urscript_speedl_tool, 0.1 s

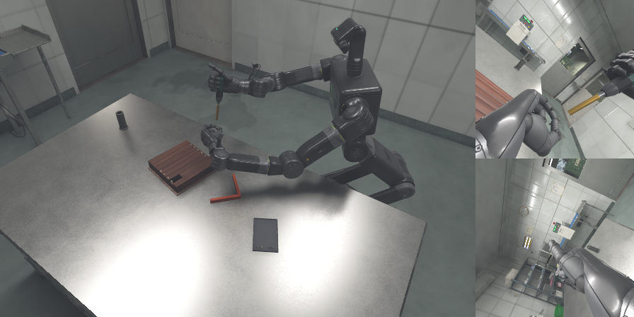R -116 663 1184, -74 -27 -62, -66 9 74, 0, tips 65 95 80, 22 43 70, 5 42 70, -12 39 69, -29 46 72. L -94 886 1174, 36 8 93, 93 6 -36, 0, tips 18 -39 106, 19 -52 108, 7 -45 64, -10 -43 57, -22 -41 52. Base. Camera 1059, 0 68 73, 100 -1 0

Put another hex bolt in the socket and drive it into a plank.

speedl(in_tool([0.020, 0.001, 0.001, 0.00, 0.00, 0.00]), a=5) # right
rq_move(255) # right
set_thumb([0.000, 0.000, 0.000]) # right
set_index([0.000, 0.000, 0.000]) # right
set_middle([0.000, 0.000, 0.000]) # right
set_ring([0.000, 0.000, 0.000]) # right
set_little([0.000, 0.000, 0.000]) # right
speedl(in_tool([0.000, 0.000, 0.000, 0.00, 0.00, 0.00]), a=5) # left
rq_move(255) # left
set_thumb([0.000, 0.000, 0.000]) # left
set_index([0.000, 0.000, 0.000]) # left
set_middle([0.000, 0.000, 0.000]) # left
set_ring([0.000, 0.000, 0.000]) # left
set_little([0.000, 0.000, 0.000]) # left
set_base([0.000, 0.000, 0.00])
